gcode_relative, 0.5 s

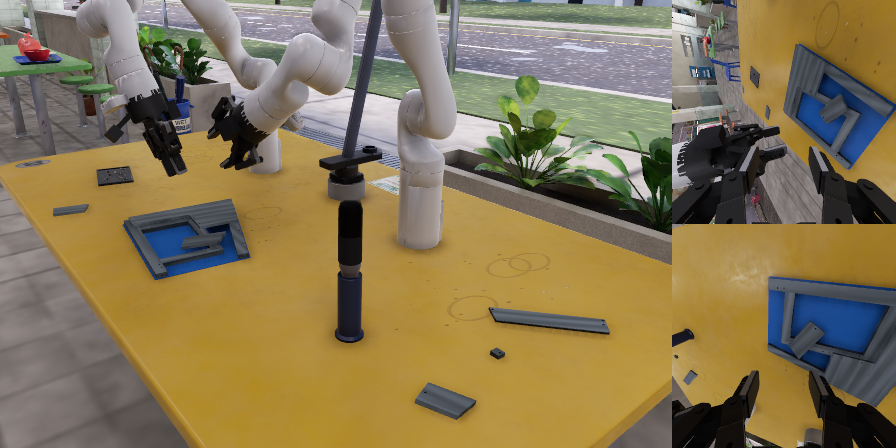R 492 55 191, -21 33 -92, -5 -94 -33, 54. L 433 160 241, 15 -81 -57, -9 56 -82, 54. Camera 914 1144 536, -56 -73 -39, -79 61 0

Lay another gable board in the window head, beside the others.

T1 G91 G1 X-15.7 Y6.8 Z-76.1 A-23.0 B4.5 C-24.5 S54.4
T2 G91 G1 X-7.2 Y40.6 Z13.5
